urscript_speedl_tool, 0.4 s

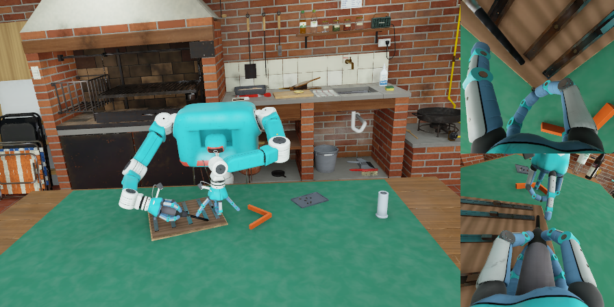R -272 712 1315, 92 39 3, -17 47 -87, 23, tips 0 -17 123, 17 0 123, 0 19 122, -19 0 123. L -107 733 1323, -9 100 -2, -28 -1 96, 0, tips 0 5 111, 87 0 116, 0 -6 111, -91 0 113. Base. Camera 1543, -2 33 94, 100 7 0

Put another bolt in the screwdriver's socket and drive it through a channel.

speedl(in_tool([0.000, 0.000, 0.000, 0.00, 0.00, 0.00]), a=5) # right
rq_move(240) # right
set_thumb([0.000, 0.000, -0.001]) # right
set_index([0.000, 0.000, 0.000]) # right
set_middle([0.000, 0.000, 0.000]) # right
set_ring([0.000, 0.000, 0.002]) # right
speedl(in_tool([0.040, 0.004, 0.066, 0.01, 0.00, 0.02]), a=5) # left
rq_move(255) # left
set_thumb([0.000, 0.000, 0.000]) # left
set_index([0.000, 0.000, 0.000]) # left
set_middle([0.000, 0.000, 0.000]) # left
set_ring([0.000, 0.000, 0.000]) # left
set_base([0.000, 0.000, 0.000])
